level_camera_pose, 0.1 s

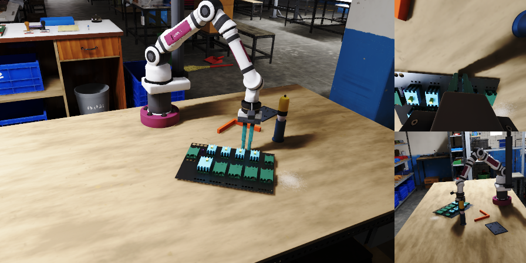R 196 599 1017, -2 100 -9, 97 0 -23, 10. Camera 621, 1 47 88, 100 -2 0
R549650504498600491597500477010

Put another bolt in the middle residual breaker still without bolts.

R549650505493596473597500477010
